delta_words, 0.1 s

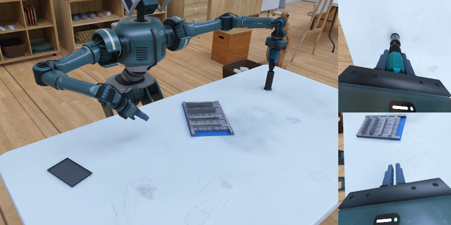R -84 677 1120, 66 66 35, 48 -1 -88, 8. L 609 627 1704, 1 100 0, 52 0 -85, 34. Base. Camera 1575, 1 50 86, 100 -3 0

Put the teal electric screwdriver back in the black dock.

R right 0 open 1 L down 6 tipnear 1 close 33 B500500500
